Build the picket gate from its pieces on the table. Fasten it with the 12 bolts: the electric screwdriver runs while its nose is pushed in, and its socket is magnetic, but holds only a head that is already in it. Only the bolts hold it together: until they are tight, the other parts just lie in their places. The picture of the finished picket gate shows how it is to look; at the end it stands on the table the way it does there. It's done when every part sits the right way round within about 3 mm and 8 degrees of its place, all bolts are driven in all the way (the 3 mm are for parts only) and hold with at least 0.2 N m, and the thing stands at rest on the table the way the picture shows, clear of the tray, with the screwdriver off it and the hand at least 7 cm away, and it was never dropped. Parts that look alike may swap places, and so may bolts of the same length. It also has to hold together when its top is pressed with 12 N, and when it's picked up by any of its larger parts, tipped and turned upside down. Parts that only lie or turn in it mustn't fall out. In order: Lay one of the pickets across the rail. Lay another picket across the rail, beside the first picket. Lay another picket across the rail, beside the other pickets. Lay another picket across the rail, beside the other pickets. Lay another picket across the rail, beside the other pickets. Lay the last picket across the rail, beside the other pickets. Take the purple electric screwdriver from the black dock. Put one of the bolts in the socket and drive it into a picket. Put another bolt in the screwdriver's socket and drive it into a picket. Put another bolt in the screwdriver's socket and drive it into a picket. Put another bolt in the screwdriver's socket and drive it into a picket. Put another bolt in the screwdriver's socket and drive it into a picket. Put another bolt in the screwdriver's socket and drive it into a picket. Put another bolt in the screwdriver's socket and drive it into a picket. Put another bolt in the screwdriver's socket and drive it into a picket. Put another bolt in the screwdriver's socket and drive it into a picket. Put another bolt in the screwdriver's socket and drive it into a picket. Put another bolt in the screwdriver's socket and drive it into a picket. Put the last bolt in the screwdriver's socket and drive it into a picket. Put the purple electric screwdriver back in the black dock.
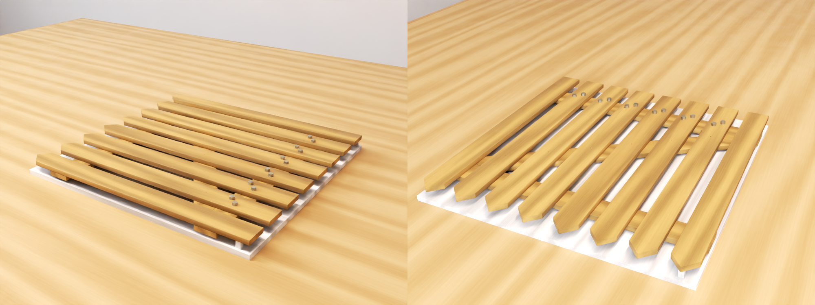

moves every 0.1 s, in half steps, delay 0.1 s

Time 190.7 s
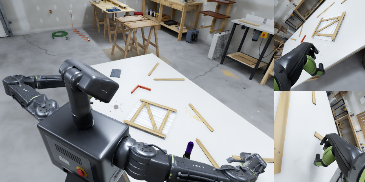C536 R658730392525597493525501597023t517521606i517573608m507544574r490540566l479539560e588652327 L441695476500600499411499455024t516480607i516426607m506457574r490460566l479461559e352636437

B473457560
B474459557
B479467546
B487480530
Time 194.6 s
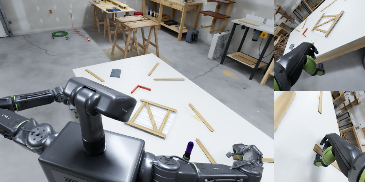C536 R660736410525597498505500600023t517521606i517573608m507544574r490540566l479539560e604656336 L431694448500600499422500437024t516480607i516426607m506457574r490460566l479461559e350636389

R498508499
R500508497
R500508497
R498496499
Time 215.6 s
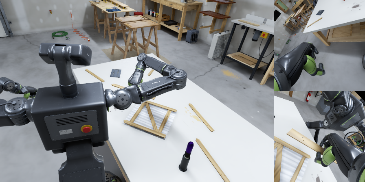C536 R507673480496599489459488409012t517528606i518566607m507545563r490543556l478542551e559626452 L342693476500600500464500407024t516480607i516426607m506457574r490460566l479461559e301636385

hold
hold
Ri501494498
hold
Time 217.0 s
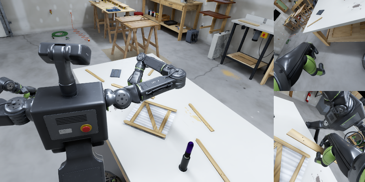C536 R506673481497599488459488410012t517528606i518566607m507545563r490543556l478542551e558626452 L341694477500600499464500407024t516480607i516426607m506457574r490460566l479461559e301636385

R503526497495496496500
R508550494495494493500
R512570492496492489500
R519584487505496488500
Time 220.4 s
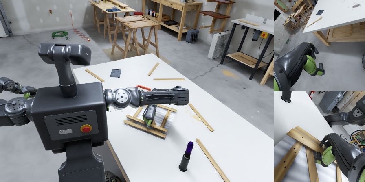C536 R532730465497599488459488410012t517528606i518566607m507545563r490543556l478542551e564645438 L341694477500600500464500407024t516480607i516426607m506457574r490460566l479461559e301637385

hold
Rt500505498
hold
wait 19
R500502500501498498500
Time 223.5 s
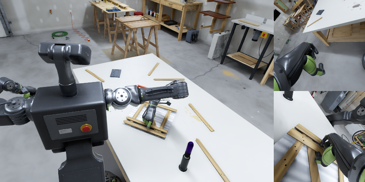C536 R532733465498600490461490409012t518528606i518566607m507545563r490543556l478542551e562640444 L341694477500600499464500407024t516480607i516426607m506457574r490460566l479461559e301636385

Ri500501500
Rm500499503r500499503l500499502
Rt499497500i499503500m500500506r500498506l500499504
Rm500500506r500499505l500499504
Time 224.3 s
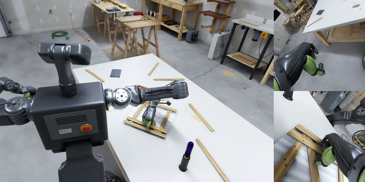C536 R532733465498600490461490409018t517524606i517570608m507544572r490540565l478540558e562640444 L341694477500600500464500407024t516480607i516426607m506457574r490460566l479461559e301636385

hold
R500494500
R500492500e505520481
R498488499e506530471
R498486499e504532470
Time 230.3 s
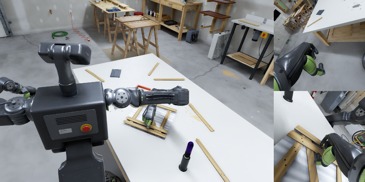C536 R532730466498600490461490409018t517524606i517570608m507543574r490540566l478539560e564646437 L341694476501600499464499407024t516480607i516426607m506457574r490460566l479461559e301636385

R505478504499504492500t500497500i500503500 L498494499496500492500
R509476508500508484500 L500494497493500489500
R514478511501512477500 L500494497491500485500
R519486518500516472500 L501492498490500484500
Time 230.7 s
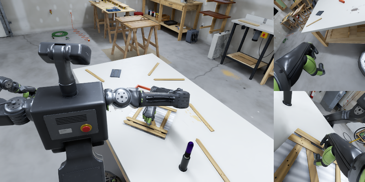C536 R535726467508599490455495411022t517521606i517573608m507543574r490540566l478539560e564648435 L342693476509599495464498407024t516480607i516426607m506457574r490460566l479461559e301636386

R522490521500518469500 L498492499490500484500
R523492522501518467500 L498492499490500484500
R523492522502520466500 L500492497490500484500
R525490523504520467500 L500492497490500484500
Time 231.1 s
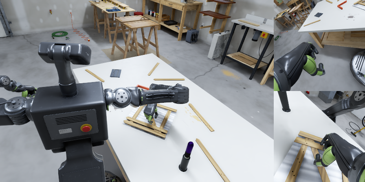C536 R540724472530595488443508418023t517521606i517573608m507543574r490540566l478539560e563642442 L342691475520597487464495407024t516480607i516426607m506457574r490460566l479461559e301636387

R525492523505520468500 L500492497490498484500
R526494522507522469500e494486516 L501492496490498484500
R526492522510522469500 L501492496491498485500
R526492522511522470500 L501492496491498485500
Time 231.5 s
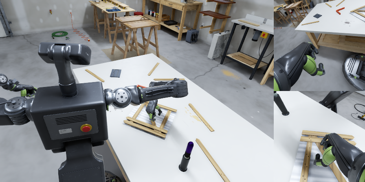C536 R547722476549586486435526429023t517521606i517573608m507543574r490540566l478539560e562638446 L343689475532593481464493407024t516480607i516426607m506457574r490460566l479461559e301636388

R528492523511522470500 L501492496490498484500
R528492523512524473500 L500494497490498484500
R526492522513524475500 L501494498489498485500
R526492522515524476500 L501492498489498485500
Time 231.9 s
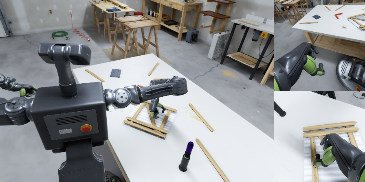C536 R552721481562577484431543442023t517521606i517573608m507543574r490540566l478539560e561636448 L343688474541588476465491407024t516480607i516426607m506457574r490460566l479461559e301636389

R528494520515524476500 L500492497491498485500
R529494518516526477500 L500492497491496485500
R529494516518528478500 L500494497490496484500
R527494517519528480500 L501494496490496484500
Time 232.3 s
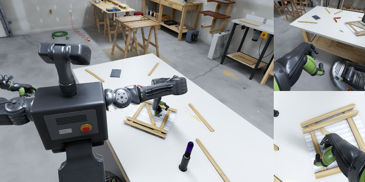C536 R559719485571567479431561462023t517521606i517573608m507543574r490540566l478539560e561635448 L344686474551581471465488407024t516480607i516426607m506457574r490460566l479461559e301636391

R529494518518526481500 L500492497491494485500
R530492517520526482500 L500492497491494485500
R529492516521528484500 L500492497490494487500
R529494516520530485500 L503492497490494487500
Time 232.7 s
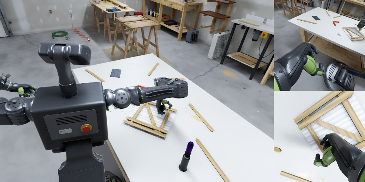C536 R566718489575560472435575489023t517521606i517573608m507543574r490540566l478539560e562640443 L344685473562571467468485407024t516480607i516426607m506457574r490460566l479461559e301637392

R529494516520530485500 L501492498491492485500
R529496516520528488500e503516484 L500494497491492485500
R528498513522528489500 L500494497491492485500
R528496513522530489500e503516484 L501494498491492485500
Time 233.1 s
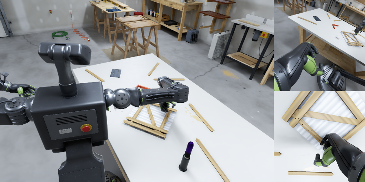C536 R571717492573558465441580511023t517521606i517573608m507543574r490540566l478539560e563643442 L345683473570563467471482406024t516480607i516426607m506457574r490460566l479461559e301637392

R530498511520530491500 L501494498491492485500
R530498511520530491500 L501494498493490486500
R528500510520530491500 L501494498493490486500
R527498512522530492500 L501494498493490486500
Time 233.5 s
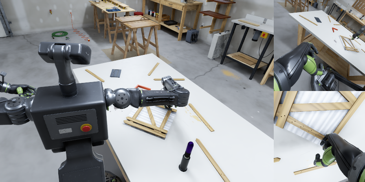C536 R578717495568560458452580536023t517521606i517573608m507543574r490540566l478539560e563646438 L346682473579553468476480405024t516480607i516426607m506457574r490460566l479461559e301637391

R528500513522530492500 L501492498493488486500
R530502511521532494500e501508493 L500492500495488488500
R528502510521532494500 L502494501495488488500
R528502507522532495500 L502494501495488488500
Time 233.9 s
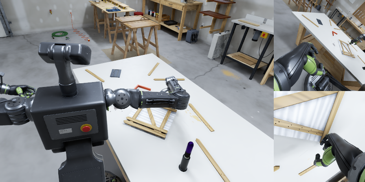C536 R584718497561564452467575558023t517521606i517573608m507543574r490540566l478539560e563649436 L346680473586544473481477404024t516480607i516426607m506457574r490460566l479461559e301638389

R529502508522530495500 L502494501497486487500
R528504507521530497500 L502494501497486487500
R526504509521532497500 L502496501496486489500
R528506507521532497500e499506494 L500496503496486489500
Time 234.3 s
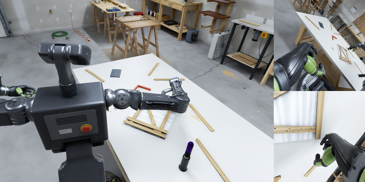C536 R590720499549571449488563577023t517521606i517573608m507543574r490540566l478539560e563653434 L347679474592534482490475404024t516480607i516426607m506457574r490460566l479461559e301639386

R528504507521532497500 L501494506497486487500
R529504506520532498500 L501494506499486489500
R529506506520532498500 L502496504498486490500
R529508506520532498500 L502496504499486492500
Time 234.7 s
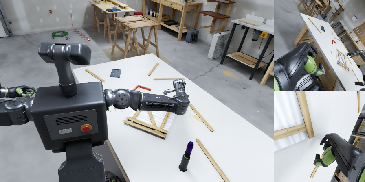C536 R596721501538578450509551586023t517521606i517573608m507543574r490540566l478539560e563655433 L348677476596526491498474403024t516480607i516426607m506457574r490460566l479461559e302639383

R529506506520532498500 L502498504499488492500
R527506504520532498500 L500498503499492494500
R527506504520532498500 L499496504500494497500
R527506504520532498500 L499496504501496498500e502508494
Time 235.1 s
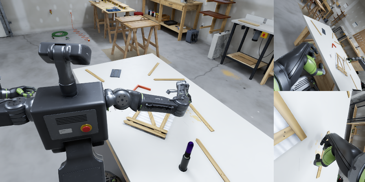C536 R602723503527585454530538587023t517521606i517573608m507543574r490540566l478539560e562658432 L348677477598522498503474404024t516480607i516426607m506457574r490460566l479461559e302639382

R527506504520532498500e497510497 L500498503500496497500
R527506502521532499500 L500498500500496497500e502510494
R529504503521532499500e496508499 L499496502500496497500
R527510502518534500500 L499500502500496497500e501510496
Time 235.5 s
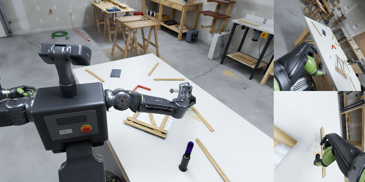C536 R608726503516591462551525582023t517521606i517573608m507543574r490540566l478539560e562661432 L348676478598520500506474404024t516480607i516426607m506457574r490460566l479461559e302640381

R529502506520532498500e495506506 L500498503500496497500
R527510502520532501500 L499500504500496497500e502512494
R530504504521532499500e493508505 L499500504501494496500
R527510499520534501500 L501500506501494496500e502516494
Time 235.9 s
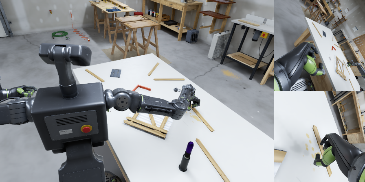C536 R613728505508596472568515572023t517521606i517573608m507543574r490540566l478539560e561663433 L348676479598519503508473404024t516480607i516426607m506457574r490460566l479461559e302641380

R529500503521532499500e492506509 L502500507502492494500
R527512499520532501500 L501502508502490494500e504522493
R527504504518532500500e490508515 L498496512504488493500
R527514499517532501500 L503502513502488491500
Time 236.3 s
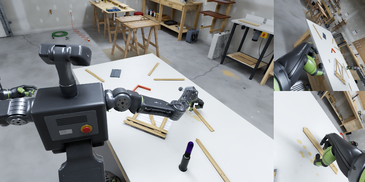C536 R619730506502599485583506555023t517521606i517573608m507543574r490540566l478539560e560666434 L349676481598515509512474404024t516480607i516426607m506457574r490460566l479461559e302643380

R527502504520530501500 L499492520504486493500e505530494
R521516499517528501500 L501500527505486491500
R517510501513520500500 L503498531505486491500e510560503
R510508500508512499500 L504496539505488491500
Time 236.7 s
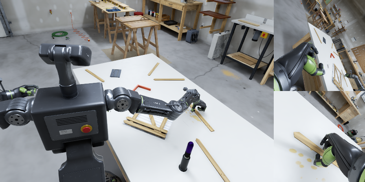C536 R625732507499600499594502535023t517521606i517573608m507543574r490540566l478539560e557669438 L350675486598508520521476405024t516480607i516426607m506457574r490460566l479461559e304654379

R503508500 L502498545506492492500e515566525
R500506500 L503500549506494492500
R499502502 L503500549505498494500
R498504499 L502502548504500495500
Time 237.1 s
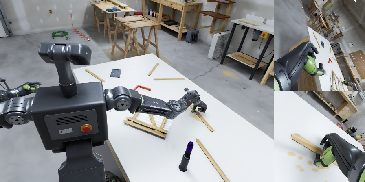C536 R626734507499600500595501533023t517521606i517573608m507543574r490540566l478539560e556670439 L350675496597502524524478405024t516480607i516426607m506457574r490460566l479461559e306664384

L501500537503500497500
R498500499 L501498524
L501498511501500498500
hold
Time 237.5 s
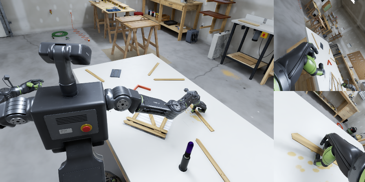C536 R626735507499600500595501533023t517521606i517573608m507543574r490540566l478539560e556670440 L351675503597500523523480405024t516480607i516426607m506457574r490460566l479461559e308670392

hold
hold
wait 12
R498500499
R498504499
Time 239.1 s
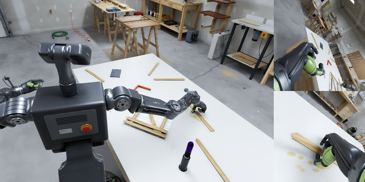C536 R626735507499600500595501533023t517521606i517573608m507543574r490540566l478539560e556670440 L351675503597499523523480405024t516480607i516426607m506457574r490460566l479461559e308671392

R498506499
R500508500
R498508499
R498510499
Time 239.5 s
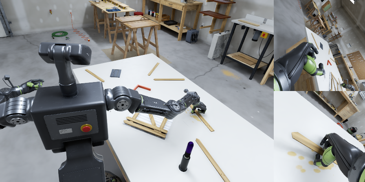C536 R626737507499600500595501533023t517521606i517573608m507543574r490540566l478539560e555671441 L351675503597499523523480405024t516480607i516426607m506457574r490460566l479461559e308671392

R498508499
R498510499
hold
R498498499i499502501
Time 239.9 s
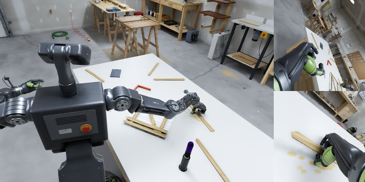C536 R626738507500600501595500533022t517521606i517572607m507543574r490540566l478539560e555672442 L351675503597499523523480405024t516480607i516426607m506457574r490460566l479461559e308671392

hold
hold
hold
hold
hold
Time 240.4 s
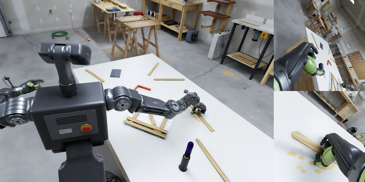C536 R626738507499600500595501533022t517521606i517573607m507543574r490540566l478539560e555672442 L351675503597499523523480405024t516480607i516426607m506457574r490460566l479461559e308671392

R498498499t500502500i500499501
Rt500503500i500498500l501500499
Rt500505499i501495499m500500497r500500497l501500498
Rt500506498i501494498l501500497
Rt500505499i501495499m500500497r500500497
R498498499t500504499i500496499m500500497r500500497l500500498
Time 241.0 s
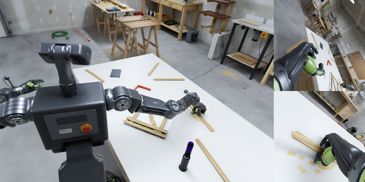C536 R626738507499600500595501533014t517526605i517568606m507544571r490540563l479539557e555672442 L351675503597499523523480405024t516480607i516426607m506457574r490460566l479461559e308671392

R498500499t500501500i500499500m500500497r500500497l500500498
R498502499t500503500i500498500m500500497l500500498
R498504499m500500497r500501497l500501498
Rt501505499i501495499m500500497l500501498
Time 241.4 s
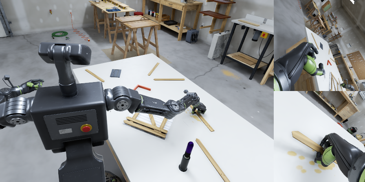C536 R626738507499600500595501533012t517528605i518566606m507544567r490540560l479540555e555672442 L351675503597499523523480405024t516480607i516426607m506457574r490460566l479461559e308671392

Rt501505499m500500497r500501497l500501498
Rr500501498l500501498
R498506499m500501498
Rr500501499l500501499
Rm500501499r500501499
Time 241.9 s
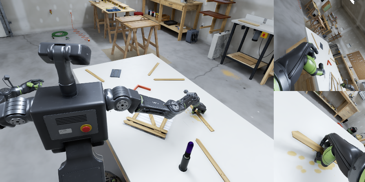C536 R626738507499600500595500533012t517528605i518566606m507545563r490542556l478542551e555672442 L351675503597499523523480405024t516480607i516426607m506457574r490460566l479461559e308671392

Rr500501499
Rr500501499
hold
hold
Re489518504
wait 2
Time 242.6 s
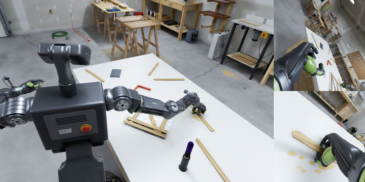C536 R626738507499600501594501533012t517528606i518566606m507545563r490543556l478542551e554674442 L351675503597499523523480405024t516480607i516426607m506457574r490460566l479461559e308671392

hold
R498502499t501508498i501492498 L503498500
R498498499 L506498502
R497488500t501509497i501491497 L513498503
R494476501 L517498504
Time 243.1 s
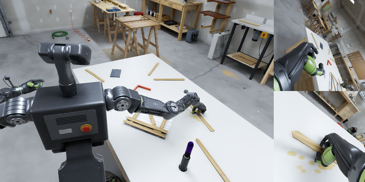C536 R626738507499600500594501533012t517528606i518566607m507545563r490543556l478542551e554674442 L352675503597499523523480405024t516480607i516426607m506457574r490460566l479461559e308671392

R485462503502498504500t501510496 L520500504
R468452507504494508500 L523500503
R449446512507490514500 L525500505
R432444517509488520500 L525498505
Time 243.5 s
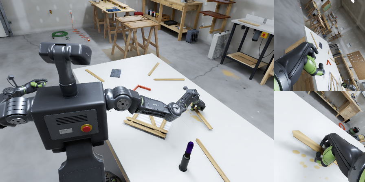C536 R621730509495600502593504535012t517528606i517566607m507545563r490543556l478542551e556672437 L357675505597499523523480405024t516480607i516426607m506457574r490460566l479461559e309672394

R422444519509486523500 L525498505
R418444521511486524500 L525498505
R417444522510484526500 L525498505
R419442524510484526500 L525500505
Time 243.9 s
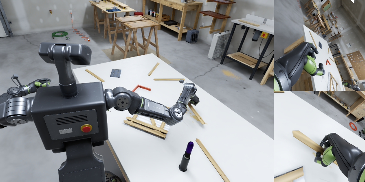C536 R604719513478597508588516545012t517528606i517566607m507545563r490543556l478542551e557673430 L363674506597499523523480405024t516480607i516426607m506457574r490460566l479461559e309672396

R419442524510484526500 L525500505
R417444522510486526500 L526498506
R417444522511486524500 L525498505
R419442524511484524500e499498507 L525500505
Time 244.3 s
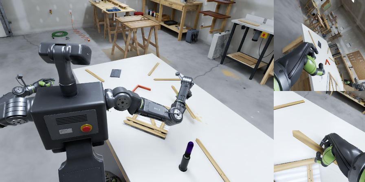C536 R586707518460591511578527556012t517528606i517566607m507545563r490543556l478542551e556674430 L369675507597499523523480405024t516480607i516426607m506457574r490460566l479461559e309673398

R419442524510484526500t500510496 L523500506
R419440524510486526500 L525498505
R419442524511486524500 L525500505
R419442524511484524500 L525498505
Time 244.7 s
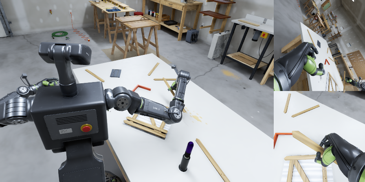C536 R568694523444582512566536566012t517528606i517566607m507545563r490543556l478542551e556674432 L375675509597499523523480405024t516480607i516426607m506457574r490460566l479461559e310673401

R419444524511484524500 L525498505
R420446525511486524500 L525498505
R420446525511486524500 L525500505
R419444524511486524500e498492524 L525500505
